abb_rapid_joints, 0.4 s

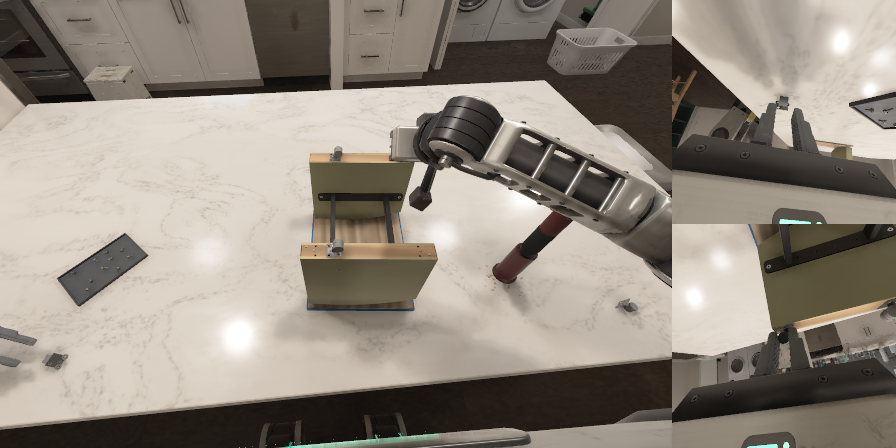R joints 49 42 -58 115 -155 82 -116, 528 -173 962, 70 -2 -71, 7 100 4, 14. L joints 60 75 -112 50 147 -84 -152, 266 514 802, -17 -65 -74, 97 -26 1, 22. Torso joints 440. Base. Head -4 53. Camera 114 -5 1305, 60 -4 -80, -7 -100 0
T_ROB_R: MoveAbsJ [49.4,41.9,-57.8,115.3,-154.9,82.5,-115.6], vmax, fine, tool0;
T_ROB_R: g_MoveTo 14.3;
T_ROB_L: MoveAbsJ [60.5,74.8,-111.5,49.9,146.9,-83.8,-151.7], vmax, fine, tool0;
T_ROB_L: g_MoveTo 22.3;
Set_torso [440.4];
Set_base [0.0,0.0,0.0];
Set_head [-3.9,52.9];

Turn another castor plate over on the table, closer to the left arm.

T_ROB_R: MoveAbsJ [49.3,41.9,-57.9,115.2,-155.0,82.4,-115.6], vmax, fine, tool0;
T_ROB_R: g_MoveTo 29.3;
Set_base [-0.2,0.0,0.0];
Set_head [-3.9,52.8];
